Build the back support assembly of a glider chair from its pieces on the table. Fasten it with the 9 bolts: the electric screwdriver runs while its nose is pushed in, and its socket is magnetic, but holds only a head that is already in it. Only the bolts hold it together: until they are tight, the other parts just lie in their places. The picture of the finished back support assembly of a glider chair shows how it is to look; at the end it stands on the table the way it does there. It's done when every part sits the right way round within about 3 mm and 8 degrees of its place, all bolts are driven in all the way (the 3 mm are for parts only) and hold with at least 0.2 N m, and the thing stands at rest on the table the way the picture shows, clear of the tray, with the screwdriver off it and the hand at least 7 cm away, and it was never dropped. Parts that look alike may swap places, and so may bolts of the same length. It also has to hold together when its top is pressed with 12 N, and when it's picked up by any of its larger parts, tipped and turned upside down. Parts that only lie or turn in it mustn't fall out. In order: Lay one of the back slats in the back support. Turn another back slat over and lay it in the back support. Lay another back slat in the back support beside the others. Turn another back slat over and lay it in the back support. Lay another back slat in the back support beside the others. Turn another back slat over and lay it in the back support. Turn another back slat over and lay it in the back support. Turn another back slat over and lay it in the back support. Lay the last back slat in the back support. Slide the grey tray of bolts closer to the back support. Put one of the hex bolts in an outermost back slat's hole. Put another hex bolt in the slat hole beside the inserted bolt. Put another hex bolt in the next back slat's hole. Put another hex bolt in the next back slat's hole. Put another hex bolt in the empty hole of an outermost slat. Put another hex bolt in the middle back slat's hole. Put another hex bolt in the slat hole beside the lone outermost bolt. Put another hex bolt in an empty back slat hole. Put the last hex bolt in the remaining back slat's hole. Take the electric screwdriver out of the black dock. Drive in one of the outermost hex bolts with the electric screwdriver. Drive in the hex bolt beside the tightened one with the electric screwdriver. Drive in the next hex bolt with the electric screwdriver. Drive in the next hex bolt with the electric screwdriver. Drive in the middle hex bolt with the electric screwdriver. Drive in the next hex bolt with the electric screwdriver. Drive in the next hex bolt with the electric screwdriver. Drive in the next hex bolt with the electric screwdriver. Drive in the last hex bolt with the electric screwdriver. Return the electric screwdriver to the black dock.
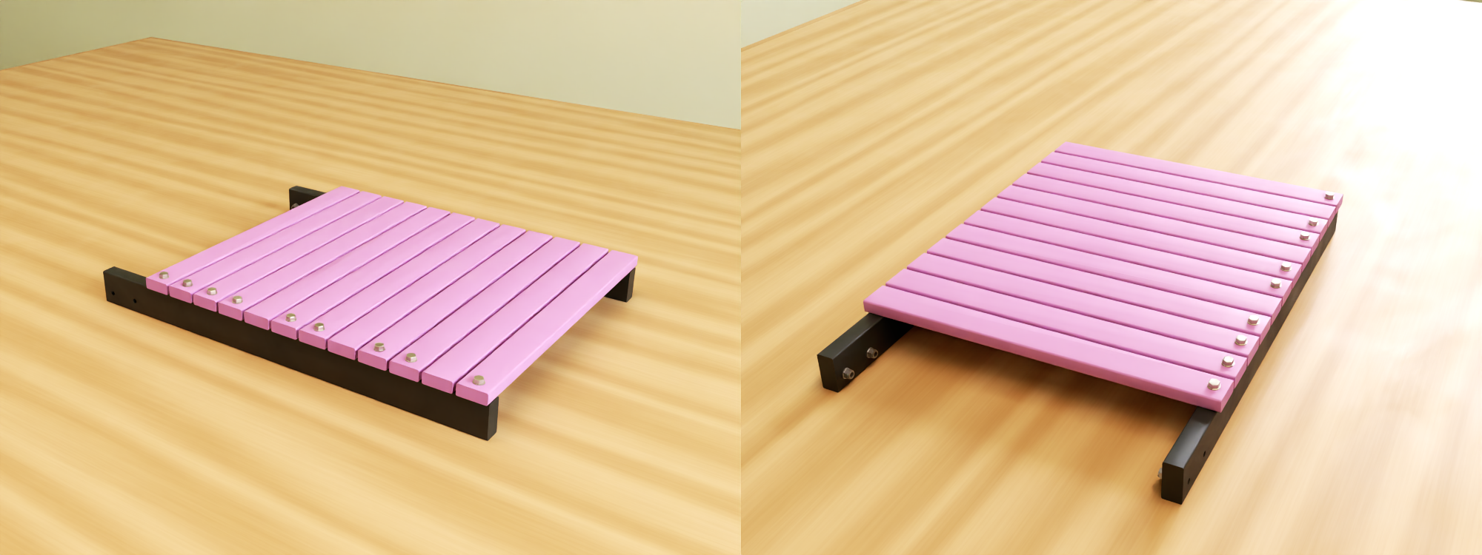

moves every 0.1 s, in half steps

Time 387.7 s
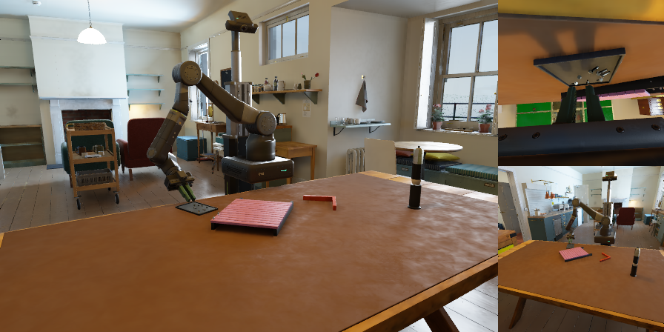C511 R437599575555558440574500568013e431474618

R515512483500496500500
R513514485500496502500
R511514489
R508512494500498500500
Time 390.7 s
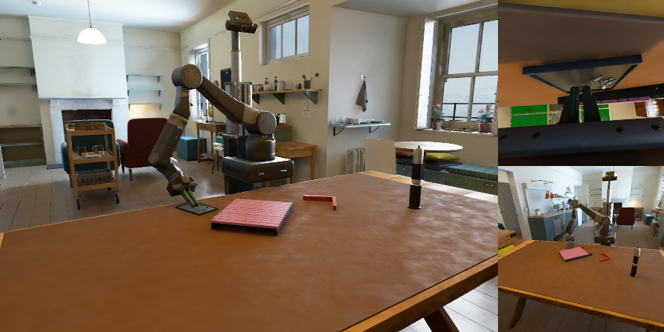C511 R441602571556558441572501570006e432477613

R509464491489476523500
R513464487484464533500
R517466485480456539500
R519468485478452539500
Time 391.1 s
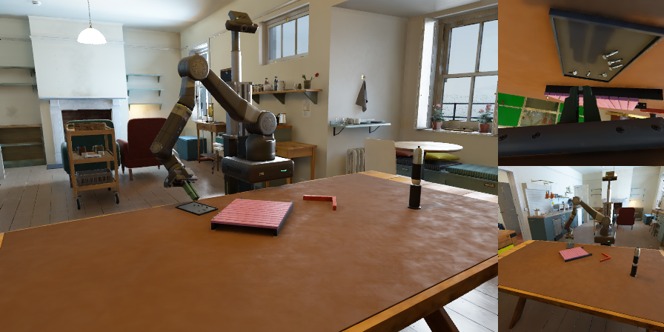C511 R443594568556564448550523583006e440468612

R521472483478448539500
R523476479478448537500
R523478477478448535500
R523480477480446535500
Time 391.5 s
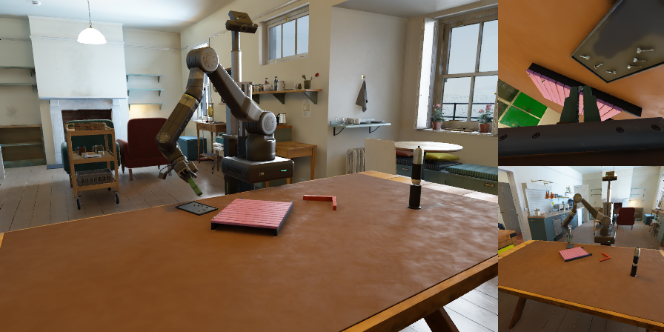C511 R448589564555572459506546589006e450461609

R523482479480444535500
R525484476478444533500
R525486476478444531500
R525488476480444529500
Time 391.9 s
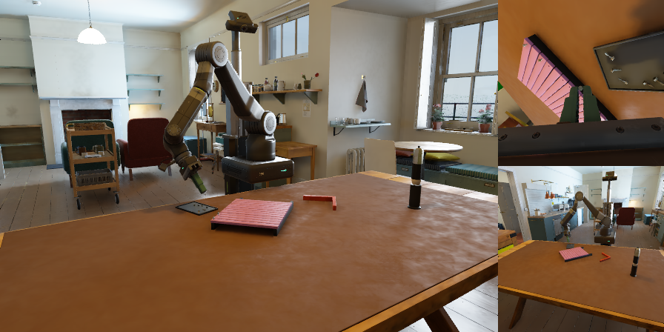C511 R452586559551580469458554573006e460457605

R524490474482444529500
R524492472480442529500
R524492472480442527500
R522496475482442527500
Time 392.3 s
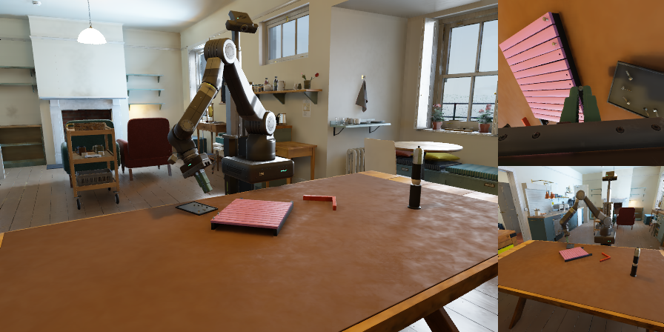C511 R457584553545587478422550538006e468454602

R522498475481440525500
R522498475483438525500
R522498473483440525500
R522498475483440523500
